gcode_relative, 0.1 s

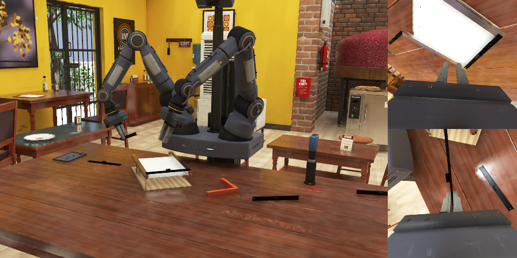R 246 -379 114, -11 42 -90, 90 -35 -27, 4. L 451 -33 185, 20 -32 -93, 41 89 -22, 19. Base. Camera 1742 725 535, -88 -42 -20, -44 90 2

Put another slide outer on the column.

T1 G91 G1 X10.7 Y18.7 Z4.4 A2.8 B1.3 C-2.7 S0.3
T2 G91 G1 X-7.1 Y-6.5 Z6.6 A-2.4 B-0.9 C2.8 S18.6
